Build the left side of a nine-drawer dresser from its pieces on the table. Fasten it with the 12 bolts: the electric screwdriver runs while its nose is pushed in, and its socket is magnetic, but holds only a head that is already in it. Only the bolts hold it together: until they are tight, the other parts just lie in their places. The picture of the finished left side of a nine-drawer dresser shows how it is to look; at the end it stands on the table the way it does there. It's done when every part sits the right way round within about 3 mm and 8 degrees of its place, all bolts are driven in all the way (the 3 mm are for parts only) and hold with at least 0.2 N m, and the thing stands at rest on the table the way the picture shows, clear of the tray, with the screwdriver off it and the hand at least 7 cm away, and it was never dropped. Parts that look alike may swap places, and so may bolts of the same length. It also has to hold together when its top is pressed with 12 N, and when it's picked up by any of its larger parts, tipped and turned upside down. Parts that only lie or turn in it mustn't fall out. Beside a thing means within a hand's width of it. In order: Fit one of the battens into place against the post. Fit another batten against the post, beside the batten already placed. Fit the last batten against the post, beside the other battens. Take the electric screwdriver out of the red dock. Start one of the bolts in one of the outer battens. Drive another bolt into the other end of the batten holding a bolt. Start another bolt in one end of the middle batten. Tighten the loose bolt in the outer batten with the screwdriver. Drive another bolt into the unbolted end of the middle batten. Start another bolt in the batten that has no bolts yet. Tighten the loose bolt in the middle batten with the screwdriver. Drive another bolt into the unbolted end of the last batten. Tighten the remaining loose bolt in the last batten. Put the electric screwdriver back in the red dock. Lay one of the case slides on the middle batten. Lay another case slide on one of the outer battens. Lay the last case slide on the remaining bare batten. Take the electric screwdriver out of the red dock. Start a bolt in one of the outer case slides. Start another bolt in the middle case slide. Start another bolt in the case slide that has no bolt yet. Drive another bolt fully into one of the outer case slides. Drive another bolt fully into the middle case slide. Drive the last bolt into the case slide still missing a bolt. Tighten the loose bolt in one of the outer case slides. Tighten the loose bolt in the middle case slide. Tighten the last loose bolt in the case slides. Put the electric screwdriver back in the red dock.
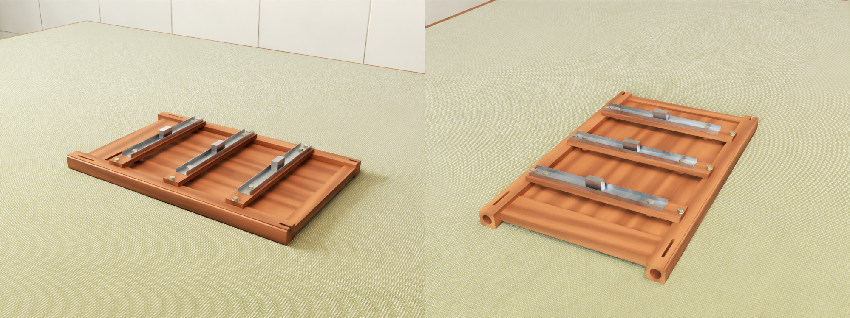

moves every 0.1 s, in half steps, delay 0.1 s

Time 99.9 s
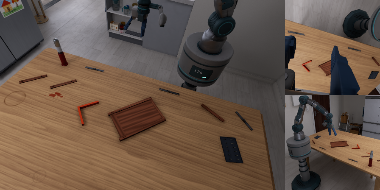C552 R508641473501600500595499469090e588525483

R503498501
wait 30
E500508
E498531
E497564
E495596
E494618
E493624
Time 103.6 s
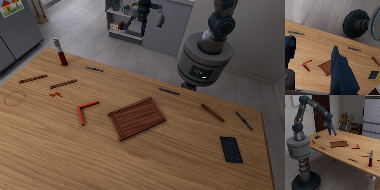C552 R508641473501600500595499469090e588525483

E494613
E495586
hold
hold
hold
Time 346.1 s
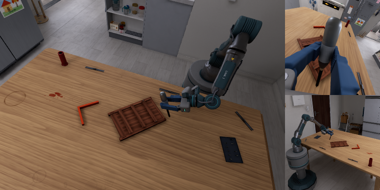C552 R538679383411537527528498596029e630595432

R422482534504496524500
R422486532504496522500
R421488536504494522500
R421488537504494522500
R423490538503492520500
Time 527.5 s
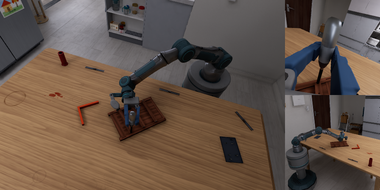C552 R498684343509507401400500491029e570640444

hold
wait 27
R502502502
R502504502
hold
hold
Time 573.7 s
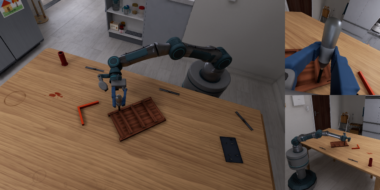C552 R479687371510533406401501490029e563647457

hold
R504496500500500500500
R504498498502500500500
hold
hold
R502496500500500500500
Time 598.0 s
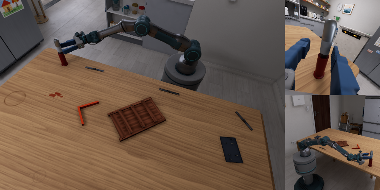C552 R368688495411509455455501589062e512645511

R551494532
R538494523
R524496514
hold
R504498504
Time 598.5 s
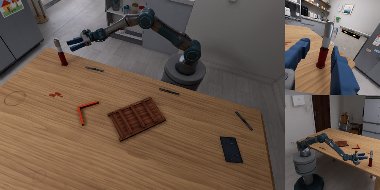C552 R378687501411510455455501589062e518634515

hold
hold
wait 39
R504496500501500498465
R512500495505496498500
R523504489511488496500
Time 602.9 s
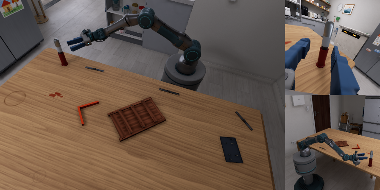C552 R378687501411510455455501589062e518634516

R540510480518480491500
R554516472527472486500
R562522463536466484500
R568526460540464484500
R573530457541464482500
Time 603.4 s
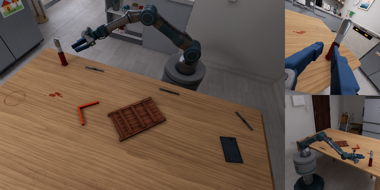C552 R389691495423528442437488577027e521628516

R574528458545466482500
R574526459545468484500
R573526458547470485500
R573528457548470485500
R570530461547472487500
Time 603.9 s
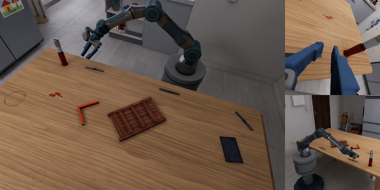C552 R408700484448562441416474547027e527618510

R559538470539478490500
R546546478530484495500
R527550487518490497500
R513548495508496498500
R506538499
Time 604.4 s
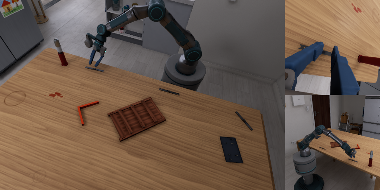C552 R421711476462581456408468522027e530613502

R504522499
R504506499
hold
hold
hold
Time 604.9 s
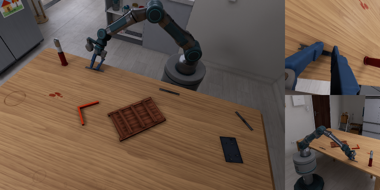C552 R422717476463582457407469521027e528615501

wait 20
R502500502
R502508500502500500500
R504512499
R504510499
R504504501500500500496
R504502501
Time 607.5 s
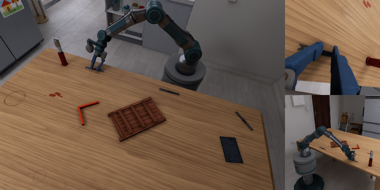C552 R422720475463583458407469521027e527616501

R506502499
hold
hold
hold
R502498502500500500490
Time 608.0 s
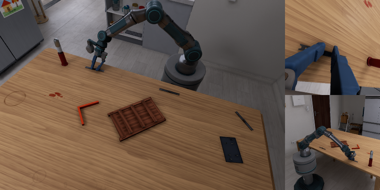C552 R422721475463583458407469521023e527616501

hold
hold
hold
R502498502498500500495
hold
R502498502500500500500
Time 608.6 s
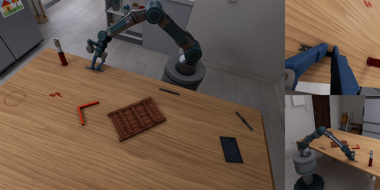C552 R422721475463582457407469521016e527616501

hold
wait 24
R502494500
R502490500
R502480502
R502470502
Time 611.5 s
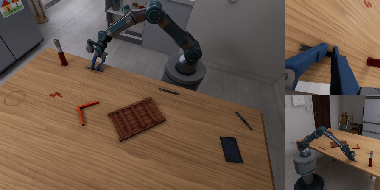C552 R422720475463583457407469521016e527616501

R506456499500498500500
R513446493500494500500
R528446476502482500508
R545456457504470499500
R560472440506456499500
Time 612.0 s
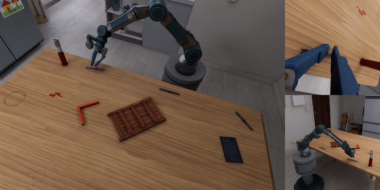C552 R425709473466583456406469515011e532611500

R491504513498508500500
hold
hold
hold
R502496500500500502504
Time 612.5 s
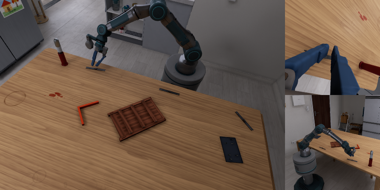C552 R426708472468583455406469512012e532610500

hold
hold
hold
R502498502500500500497
hold
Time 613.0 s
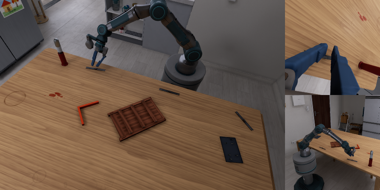C552 R426708472467583455406469512016e532610500

hold
hold
hold
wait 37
R502498502500500500514
R500502504
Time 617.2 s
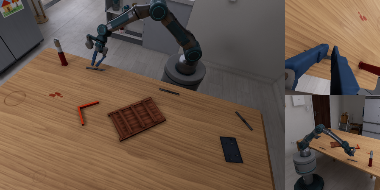C552 R426708472467583455406469512013e532610500

R499510506
R497520510
R493528513498500500500
R492528515
R494526515
